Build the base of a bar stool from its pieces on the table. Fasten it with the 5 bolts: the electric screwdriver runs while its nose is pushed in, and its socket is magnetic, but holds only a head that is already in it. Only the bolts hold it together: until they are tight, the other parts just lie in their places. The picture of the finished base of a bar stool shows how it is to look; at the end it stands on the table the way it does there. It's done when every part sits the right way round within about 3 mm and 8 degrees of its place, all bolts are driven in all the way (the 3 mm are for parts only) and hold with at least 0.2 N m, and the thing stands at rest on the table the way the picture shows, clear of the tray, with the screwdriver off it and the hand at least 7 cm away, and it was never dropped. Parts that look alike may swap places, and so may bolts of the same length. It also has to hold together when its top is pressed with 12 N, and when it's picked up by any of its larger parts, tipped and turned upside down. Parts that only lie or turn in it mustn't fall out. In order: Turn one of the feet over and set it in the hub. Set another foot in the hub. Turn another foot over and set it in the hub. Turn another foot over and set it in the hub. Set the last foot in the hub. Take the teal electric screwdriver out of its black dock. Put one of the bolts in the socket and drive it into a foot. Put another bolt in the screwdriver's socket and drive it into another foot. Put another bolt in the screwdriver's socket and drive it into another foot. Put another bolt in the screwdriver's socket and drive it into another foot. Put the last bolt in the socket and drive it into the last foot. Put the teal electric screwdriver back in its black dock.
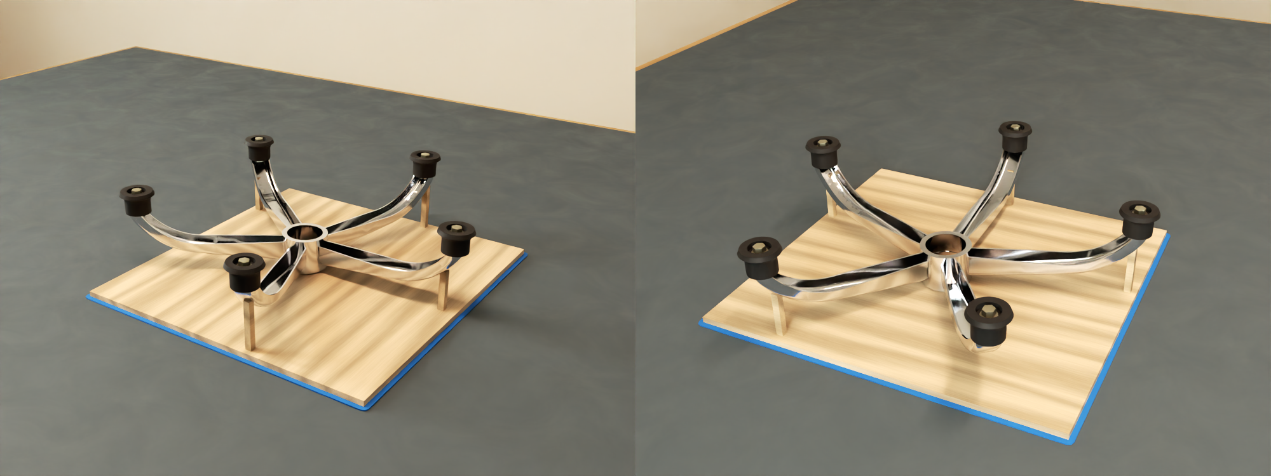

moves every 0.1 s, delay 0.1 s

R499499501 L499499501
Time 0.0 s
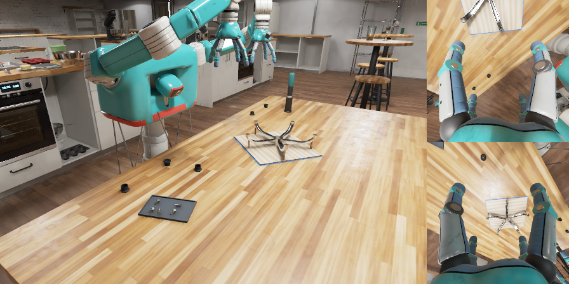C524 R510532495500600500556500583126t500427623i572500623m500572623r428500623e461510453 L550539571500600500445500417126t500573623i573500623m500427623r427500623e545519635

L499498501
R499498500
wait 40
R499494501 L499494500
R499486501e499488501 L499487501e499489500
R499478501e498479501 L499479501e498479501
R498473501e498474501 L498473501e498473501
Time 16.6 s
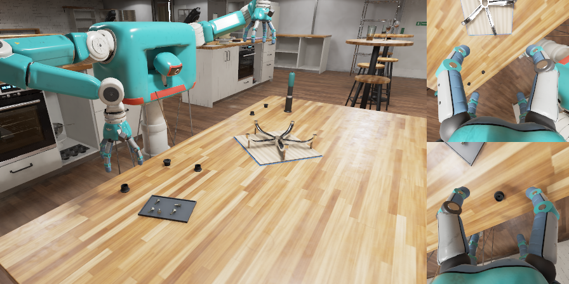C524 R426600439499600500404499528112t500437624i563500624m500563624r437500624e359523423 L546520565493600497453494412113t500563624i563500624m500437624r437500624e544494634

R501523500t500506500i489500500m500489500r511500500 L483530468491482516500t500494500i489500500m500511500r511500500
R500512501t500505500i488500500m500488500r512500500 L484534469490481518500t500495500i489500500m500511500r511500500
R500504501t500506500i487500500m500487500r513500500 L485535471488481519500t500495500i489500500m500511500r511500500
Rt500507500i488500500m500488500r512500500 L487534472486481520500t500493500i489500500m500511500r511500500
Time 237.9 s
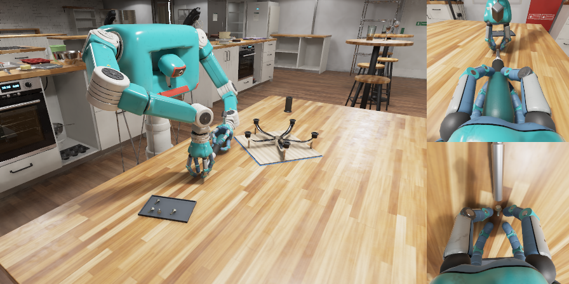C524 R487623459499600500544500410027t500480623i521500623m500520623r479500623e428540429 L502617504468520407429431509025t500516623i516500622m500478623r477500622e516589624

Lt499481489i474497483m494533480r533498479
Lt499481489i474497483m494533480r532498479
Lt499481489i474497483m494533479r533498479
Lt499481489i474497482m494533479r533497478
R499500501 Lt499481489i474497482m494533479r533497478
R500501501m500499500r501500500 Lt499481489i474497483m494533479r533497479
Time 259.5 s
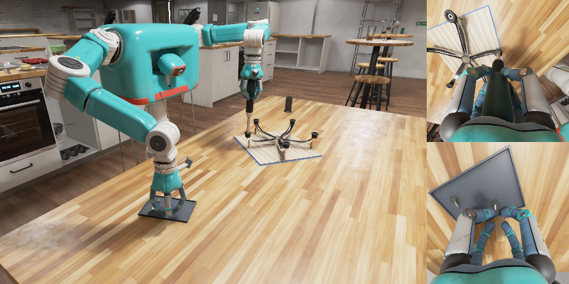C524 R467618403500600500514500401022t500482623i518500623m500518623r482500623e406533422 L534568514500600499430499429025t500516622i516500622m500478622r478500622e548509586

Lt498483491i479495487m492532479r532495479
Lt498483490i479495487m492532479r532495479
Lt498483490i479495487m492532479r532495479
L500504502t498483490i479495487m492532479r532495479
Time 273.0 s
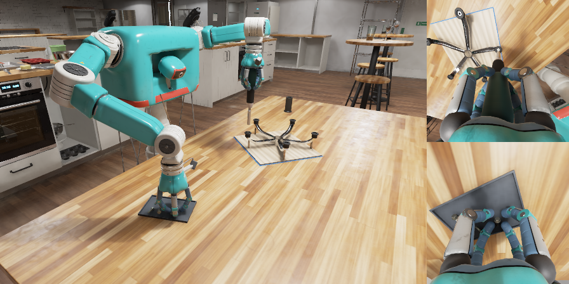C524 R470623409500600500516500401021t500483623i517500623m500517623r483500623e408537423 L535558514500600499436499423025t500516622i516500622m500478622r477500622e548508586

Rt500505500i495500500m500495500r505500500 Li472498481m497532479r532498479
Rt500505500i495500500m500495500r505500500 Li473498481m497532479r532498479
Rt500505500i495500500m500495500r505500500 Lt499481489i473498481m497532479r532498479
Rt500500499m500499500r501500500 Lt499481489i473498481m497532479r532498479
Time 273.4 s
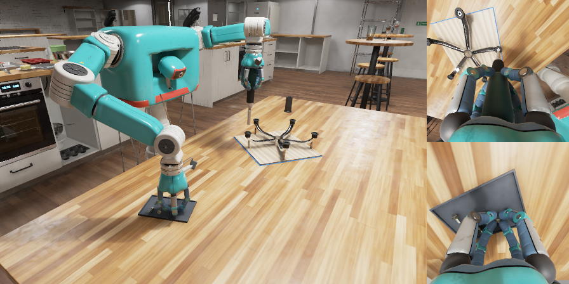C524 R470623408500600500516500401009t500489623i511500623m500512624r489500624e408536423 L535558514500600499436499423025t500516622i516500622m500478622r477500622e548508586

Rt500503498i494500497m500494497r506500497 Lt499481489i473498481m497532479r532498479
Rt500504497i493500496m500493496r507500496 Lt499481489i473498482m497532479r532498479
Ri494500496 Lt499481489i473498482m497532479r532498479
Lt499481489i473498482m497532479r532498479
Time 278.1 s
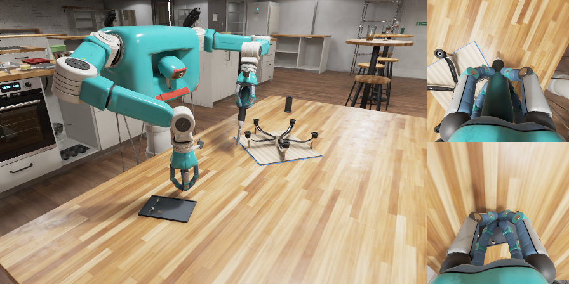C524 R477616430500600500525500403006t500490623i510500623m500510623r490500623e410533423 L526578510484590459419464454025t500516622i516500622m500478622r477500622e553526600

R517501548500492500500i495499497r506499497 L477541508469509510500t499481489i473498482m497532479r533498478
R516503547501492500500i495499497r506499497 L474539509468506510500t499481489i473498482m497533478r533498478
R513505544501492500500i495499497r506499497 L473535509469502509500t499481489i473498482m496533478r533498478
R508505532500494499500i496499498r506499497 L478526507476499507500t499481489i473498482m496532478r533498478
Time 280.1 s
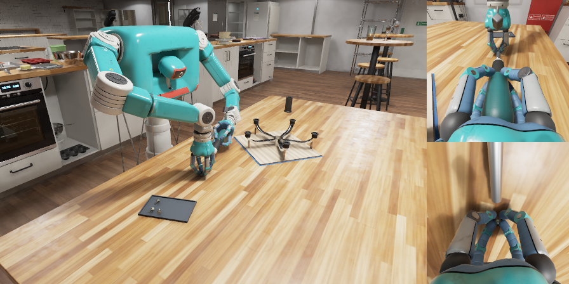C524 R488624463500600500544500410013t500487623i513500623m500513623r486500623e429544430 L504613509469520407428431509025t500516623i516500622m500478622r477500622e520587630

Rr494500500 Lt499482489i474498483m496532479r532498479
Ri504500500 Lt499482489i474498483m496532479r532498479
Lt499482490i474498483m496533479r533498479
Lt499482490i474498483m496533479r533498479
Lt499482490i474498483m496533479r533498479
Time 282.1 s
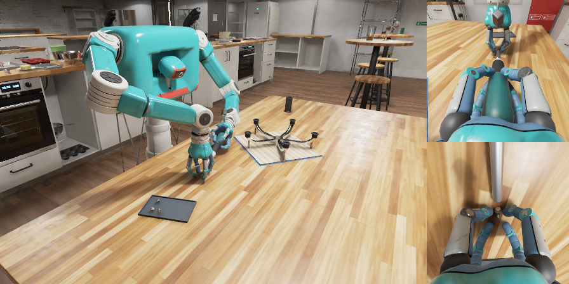C524 R487623459500600500544500410028t500479623i521500623m500521623r479500623e427543429 L502614504469520407428431509025t500516623i516500622m500478622r477500622e519588625

Lt499482489i474497483m496532478r532498479
L499498500t499482490i474497483m496532479r532498479
L499499500t499482490i474497484m496532479r533498479
L499500500t499482490i474497484m496532479r533498479
L499501501t499482490i474497484m496532479r533498479
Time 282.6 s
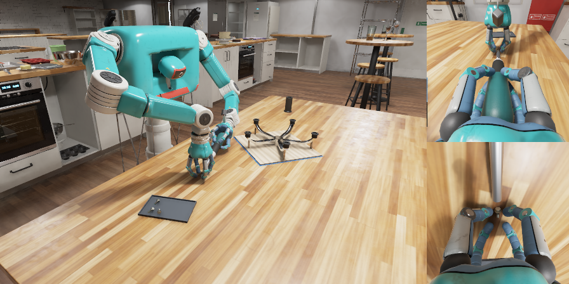C524 R487623459500600500544500410028t500479623i521500623m500521623r479500623e427543429 L502615504469520407428431509025t500516623i516500622m500478622r477500622e519588625

L499502501t499482490i474497483m496532479r532498479
L499502501t499482489i474497483m496532478r532498479
L499502501t499482490i474497483m496533478r533498479
L500498500t499482489i474497483m496533478r533498478
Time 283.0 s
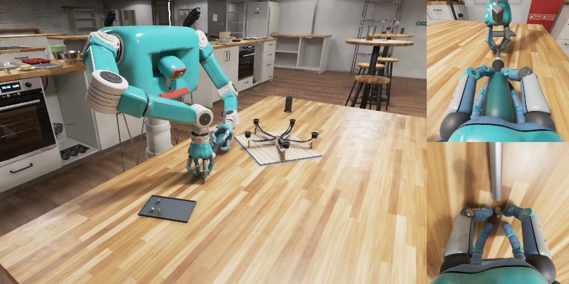C524 R487623459500600500544500410028t500479623i521500623m500521623r479500623e427543429 L502616504469520407429431509025t500516623i516500622m500478622r477500622e517590625

L500496500t499482490i474497483m496532479r533498478
Lt499482490i475497483m496532479r532497479
Lt499482490i475497483m496532479r532497479
Lt499482489i475497483m496533478r532497479
Lt499482489i475497483m496533478r533497478
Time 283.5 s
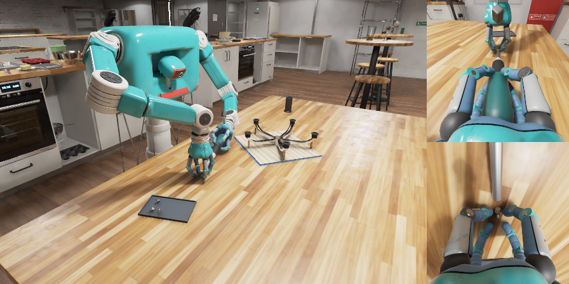C524 R487623459500600500544500410028t500479623i521500623m500521623r479500623e427543429 L502616504469520407429431509025t500516623i516500622m500478622r477500622e517590625

Lt499482490i475497483m496532479r533497479
Lt499482490i475497483m496532479r532497479
Lt499482490i475497483m496532479r532497479
Lt499482490i475497483m496533478r532497479
Lt499482489i475497483m496533478r533497478
Lt499482490i475497484m496532479r533497479
Lt499482490i475497483m496532479r532497479
Lt499482489i475497483m496532478r532497479
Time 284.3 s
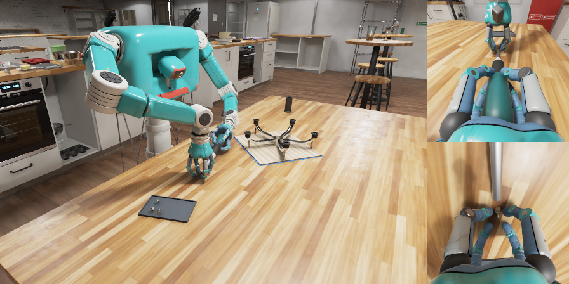C524 R487623459500600500544500410028t500479623i521500623m500521623r479500623e427543429 L502616504469520407429431509025t500516623i516500622m500478622r477500622e517590625

Lt499482490i475497483m496533478r532497479
Lt499482490i475497484m496533479r533497479
Lt499482490i475497484m495532479r533497479
Lt499482490i475497483m495532479r532497479
R499499500 L499498501t499482489i475497483m495532478r532497479
R499500500t500503500i497500500m500496500r503500500 Lt499482490i475497483m495533478r532497479
R499500500t500510500i490500500m500494500r510500500 Lt499482490i475497484m495532479r533497479
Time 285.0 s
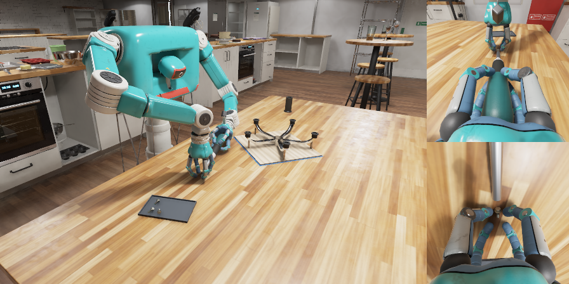C524 R487624459500600500544500410028t500479623i521500623m500521623r479500623e427543429 L502616504469520407429431509025t500516623i516500622m500478622r477500622e517590625

Rt500505500 Lt499482490i475497484m495532479r533497479
Rt500505500i495500500m500494500r505500500 Lt499482490i475497484m495532479r533497479
Rt500504500i496500500m500494500r504500500 Lt499482490i475497484m495533479r532497479
Rt500503499i497500498m500496498r503500498 Lt499482490i475497484m495533479r532497479
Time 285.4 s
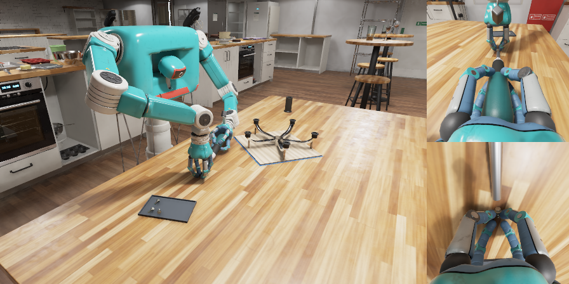C524 R487624459500600500544500410016t500486623i513500623m500515623r487500623e427543429 L502616504469520407429431509025t500516623i516500622m500478622r477500622e517590625

Rt500505498i493500497m500494497r507500497 Lt499482490i475497484m495532479r533497479
Rt500504498i493500497m500494497r507500497 Lt499482490i475497484m495532479r533497479
Rm500496498 Lt499482490i475497484m495532479r533497479
Rr503500499 Lt499482490i475497484m495533479r532497479
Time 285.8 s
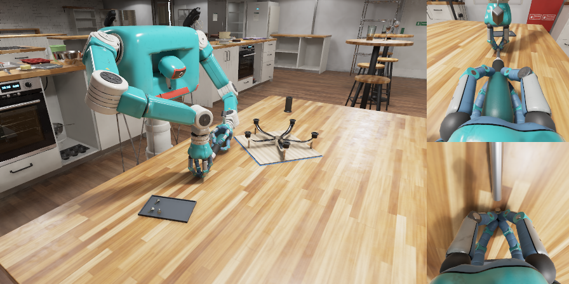C524 R487624459500600500544500410006t500490622i509500622m500509621r492500621e427543429 L502616504469520407429431509025t500516623i516500622m500478622r477500622e517590625

Lt499482490i475497484m495532479r532497479
Lt499482490i475497484m495532479r533497479
Lt499482490i475497484m495532479r533497479
Lt499482490i475497484m495533479r533497479
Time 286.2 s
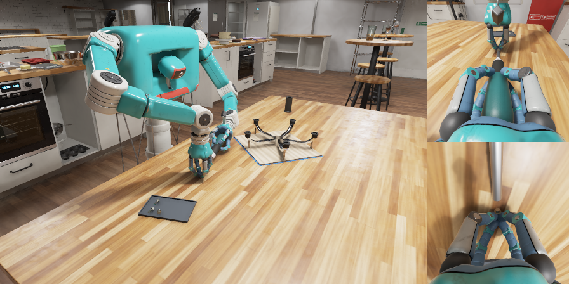C524 R487624459500600500544500410005t500491622i508500622m500509621r493500621e427543429 L502616504469520407429431509025t500516623i516500622m500478622r477500622e517590625

Lt499482490i475497484m495533479r532497479
Lt499482490i475497484m495532479r532497479
Lt499482490i475497484m495532479r532497479
Lt499482490i475497484m495532479r533497479
Lt499482490i475497484m495533479r533497479
Lt499482490i475497484m495533479r533497479
Lt499482490i475497484m495532479r532497479
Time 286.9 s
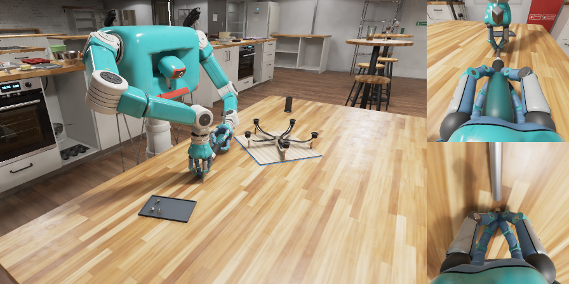C524 R487624459500600500544500410005t500491622i508500622m500509621r493500621e427543429 L502616504469520407429431509025t500516623i516500622m500478622r477500622e517590625

Lt499482490i475497484m495532479r532497479
Lt499482490i475497484m495532479r532497479
Lt499482490i475497484m495533479r533497479
L501497500t499482490i475497484m495533479r533497479
L501495500t499482490i475497484m495532479r532497479
L500495497t499482490i475497484m495532479r532497479
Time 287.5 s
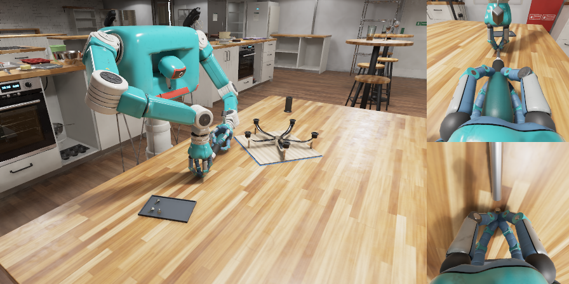C524 R487624459500600500544500410005t500491622i508500622m500509621r493500621e427543429 L502616504469520407429431509025t500516623i515500622m500478622r477500622e517590625

L498496493t499483490i475497484m495532479r532497479
L496497490t499483490i475497484m495533479r532497479
L496498490t499483490i475497484m495533478r532497479
L496498492t499482490i475497484m495533478r532497479
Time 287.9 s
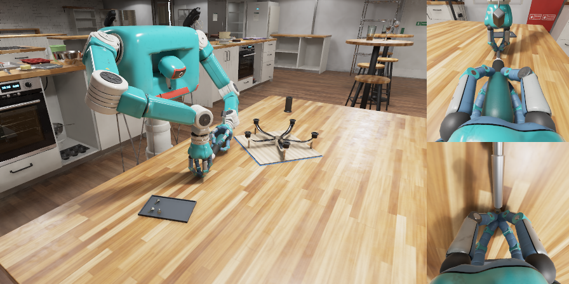C524 R487624459500600500544500410005t500491622i508500622m500509621r493500621e427543429 L501616501469520407428431509025t500516623i515500622m500478622r477500622e518589622

L496498494t499483490i475497484m495532479r532497479
L497498495t499483490i475497484m495532479r532497479
L497498495t499483490i476497484m495533478r532497479
L497499494t499483490i476497484m495533478r532497479
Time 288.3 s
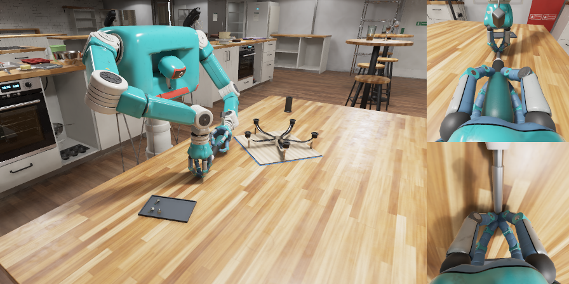C524 R486624458500600500544500410004t500492622i507500621m500509621r493500621e426543429 L501616499469520407428431509025t500516622i515500622m500478622r477500622e518589619

L497499494t499483490i476497484m495533478r532497479
L497499495t499483490i476497484m495533478r532497479
L496499495t499483490i476497484m495533477r532497479
Lt499483490i476497484m495533478r532497479
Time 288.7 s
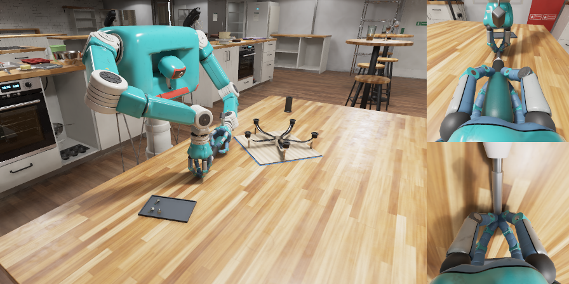C524 R486624458500600499544500410003t500492621i507500621m500509621r493500621e426543429 L500616497469520407428431509025t500516622i515500622m500478622r477500622e518590618

L498499497t499483490i476497484m495533478r532497479
L498499497t499483490i476497484m495532479r532497479
Lt499483490i476497484m495532479r532497480
L499498499t499483490i476497484m495532478r532497479
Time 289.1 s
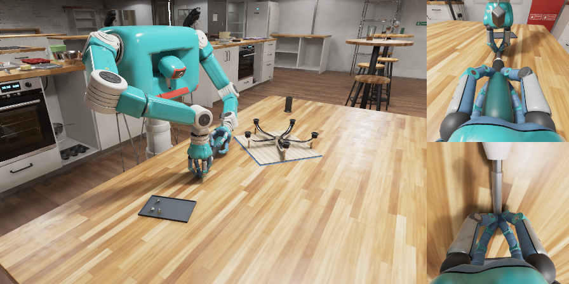C524 R486624458500600499544500410003t500493621i507500621m500509621r493500621e426543429 L500616497469520407428431509025t500516622i515500622m500478622r477500622e517590617

L500498502t499483490i476497484m495532478r532497479
Rt500498501i500500499m500500499r500500499 L500498504t499483490i476497484m495532478r532497479
Rt500493501i506500501m500505501r494500501 L501497505t499483490i476497484m495532478r532497479
Rt500489502i511500502m500509502r489500502 L502497505t499483490i476497484m495532479r532497479
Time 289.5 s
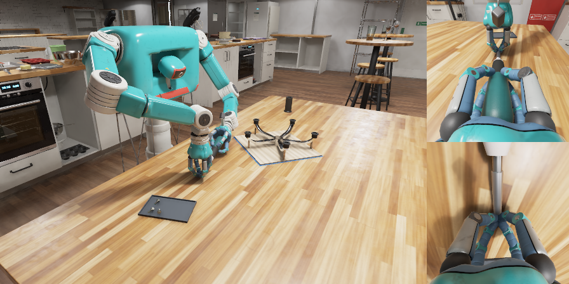C524 R486624458500600500544500410004t500492621i508500621m500509621r492500621e426543429 L500616498469520407429431509025t500516622i515500622m500478622r477500622e517590618

Rt500489502i512500502m500510502r489500502 L502496506t499483490i476497484m495532479r532497479
Rt500491501i510500501 L503494510t499483490i476497484m495532479r532497479
Rt500495501i505500501 L504492514t499483490i476497484m494532478r532497479
Rr498500500 L504492514t499483490i476497484m494532478r532497479
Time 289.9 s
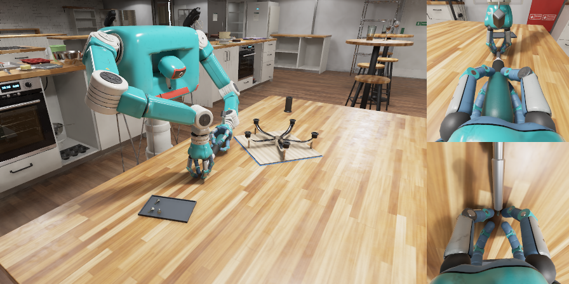C524 R487624459500600500544500410024t500481623i519500623m500519623r482500623e427543429 L502615502469520407428431509025t500516622i515500622m500478622r477500622e519589621

L503494511t499483490i476497484m494532478r532497479
L502496507t499483490i476497484m494532478r532497479
Rt500499500 Lt499483490i476497484m494532478r532497479
Lt499483490i476497484m494532478r532497479
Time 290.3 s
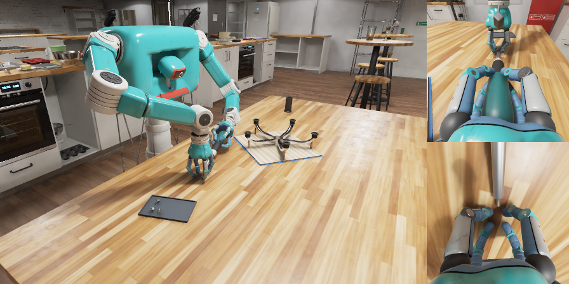C524 R487624459500600500544500410027t500480623i519500623m500520623r481500623e427543429 L503614506469520407428431509025t500516622i515500622m500478622r477500622e520588626

Lt499483490i476497484m494532478r532497479
Rt500501500 Lt499483490i476497484m494532478r532497479
Lt499483491i476497485m494532479r532497480
Lt499483491i476497485m494532479r532497480
Lt499483490i476497484m494532478r532497479
Ri501500500 Lt499483490i476497484m494532479r532497479
Lt499483490i476497484m494532479r532497479
Lt499483490i476497484m494532478r532497479
Lt499483490i476497484m494532478r532497479
Lt499483490i476496484m494532478r532497479
Lt499483491i476496485m494532479r532497480
Lt499483491i476496485m494532479r532497480
Lt499483491i476496485m494532479r532497480
Lt499483490i476496484m494532479r532497479
Lt499483490i476496484m494532479r532497479
Lt499483490i476496485m494532479r532497480
Lt499483490i476496485m494532479r532497480
Lt499483490i476496485m494532479r532497480
Lt499483490i476496484m494532479r532497479
Lt499483490i476496484m494532479r532497479
Lt499483490i476496485m494532479r532497480
Lt499483490i476496485m494532479r532497480
Lt499483490i476496485m494532479r532497480
Lt499483490i476496485m494532479r532497480
Ri500500501 Lt499483490i476496485m494532479r532497480
Lt499483490i476496485m494532479r532497480
Lt498483490i476496485m494532479r532497480
Lt498483490i476496485m494532479r532497480
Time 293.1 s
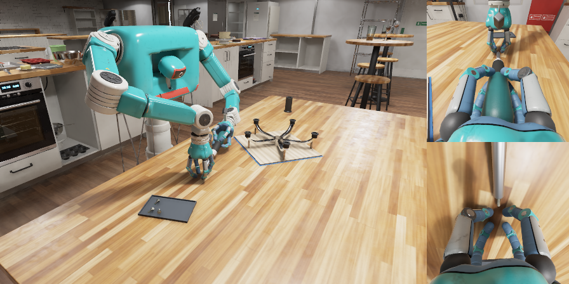C524 R487624459500600500544500410026t500480623i519500623m500520623r481500623e427543429 L503614506469520407428431509025t500516623i515500622m500478622r477500622e520588626

R498497498 L500495503t498483490i476496485m494532479r532497480
R497494496t500503500i497500500m500498500r502500500 L502492507t498483490i477496485m494532479r532496480
R494489490500501500500t500505500i495500499m500495500r504500500 L507486513501502500500t498483490i477496485m494532479r532496480
R489486483500502500500r504500500 L511480519504504499500t498483490i477496485m494532479r532496480
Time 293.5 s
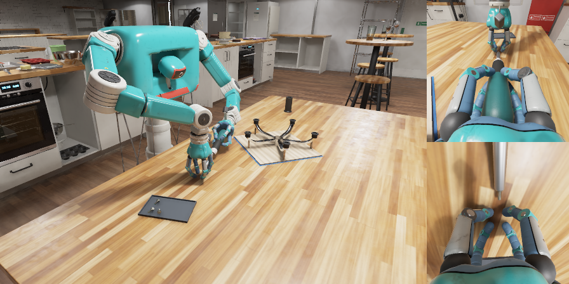C524 R486623457500600500544500410024t500482623i519500624m500519623r481500623e426542428 L504612508469521407429431509025t500516623i515500622m500478622r477500622e521587628

R482486474500503500500t500502499i495500498m500497499r503500499 L516473524509507499500t498483490i477496485m494532479r532496480
R475488467500504500500t500504498i492500497m500494497r506500497 L521467527513511498500t498483490i477496485m494532479r532496480
R472492465500505500500 L524464526517512497500t498483491i477496485m494532479r532496480
R471494466500505500500 L525461524521512495500t498483490i477496485m494532479r532496480
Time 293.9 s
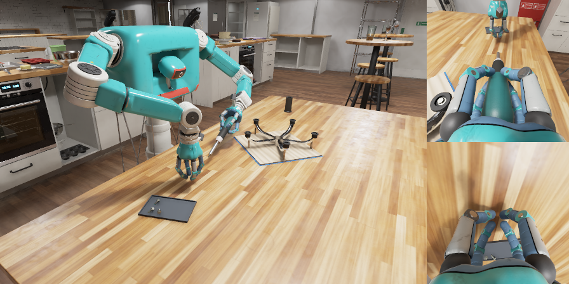C524 R477618445500600500539500408014t500486622i512500622m500514622r486500621e416537424 L512601519458536416428431507025t500516623i515500622m500478622r477500622e536570634

R470496466500504500500r502500500 L527461522522510494500t498483490i477496485m494532479r532496480
R469497466500504500500m500499500 L528461521522507492500t498483490i477496485m494532479r532496480
R469497467500505500500 L528462519522503491500t498483490i477496485m494532479r532496480
R471498467500505500500t500497502i506500503m500504503r496500503 L527462518522499490500t498483490i477496485m494532479r532496480
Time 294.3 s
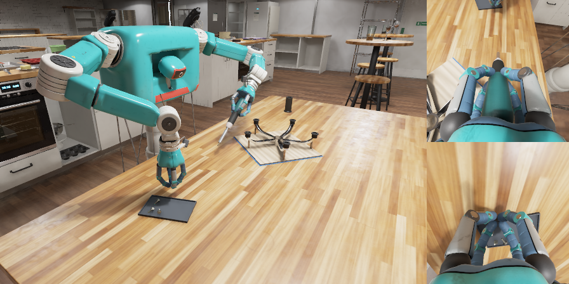C524 R464617430500600500532500405009t500488621i508500620m500511620r489500621e401532422 L524586529455565439421439494025t500516623i515500622m500478622r477500622e550544633

R475501471500504500500r496500502 L526463518522495490500t498483490i477496485m494532479r532496480
R481504476499504500500 L527463518522491489500t498483490i477496485m494532479r532496480
R487504483 L527465518523486489500t498483490i477496485m494532479r532496480e502455490
R493503489500501500500 L526467517523482490500t498483490i477496485m494532479r532496480
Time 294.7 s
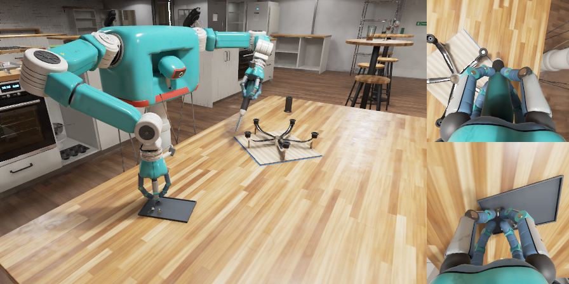C524 R454618418500600500526500403016t500485623i514500623m500514623r486500623e392529422 L536571537472588461415458468025t500516623i516500622m500478622r477500622e553523631

R497501494 L523470515522480491500t498483490i477496485m494532479r532496480
L519475513521478493500t498483490i477496485m494532479r532496480
L515477511520476494500t498483490i477496485m493532479r532496480
R499498501 L513482511519475495500t498483490i477496485m493532479r532496480
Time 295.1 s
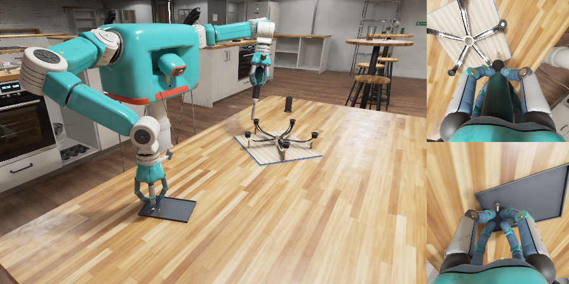C524 R453619415500600500526500403016t500485623i514500623m500515623r485500623e392528422 L546560544491599486428484433025t500516623i516500622m500478622r478500622e553507625

L510487509516477497500t498483490i477496485m493532479r532496480
L508491506513480498500t498483490i477496485m493532479r532496480
L506494504510486499500t498483490i477496485m493532479r532496480
L503496503506491499500t498483490i477496485m493532479r532496480
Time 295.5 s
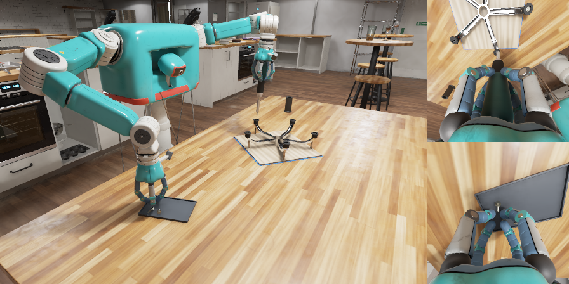C524 R453619415500600500526500403016t500485623i514500623m500515623r485500623e392528422 L551556548497600508453505412025t500516623i516500622m500478622r478500622e553502617

Lt498483490i477496485m493532479r532496479
L499497501501499500500t498483490i477496485m493532479r532496479
Lt498483490i477496485m493532479r532496480
Lt498483490i477496485m493532479r532496480
